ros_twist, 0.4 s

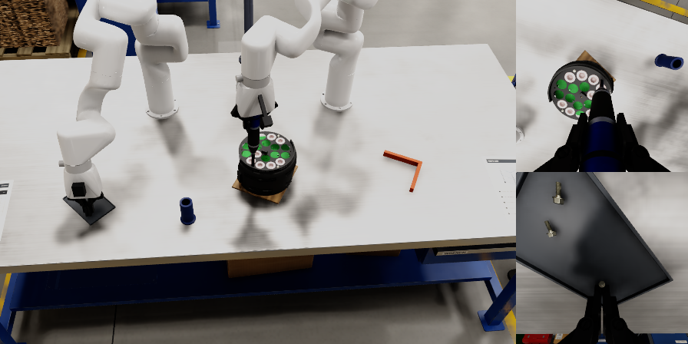R 536 -534 31, 26 0 -97, 1 100 0, 2. L 479 -21 309, 1 -1 -100, 26 -97 1, 34. Camera 1558 -116 1337, -65 7 -75, 8 100 2

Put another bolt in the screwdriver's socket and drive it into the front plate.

right_twist: {linear: {x: -0.001, y: 0.003, z: 0.039}, angular: {x: 0.00, y: 0.00, z: 0.05}}
right_gripper: {position: 0.000}
left_twist: {linear: {x: 0.003, y: -0.002, z: 0.010}, angular: {x: 0.00, y: 0.00, z: 0.00}}
left_gripper: {position: 0.000}
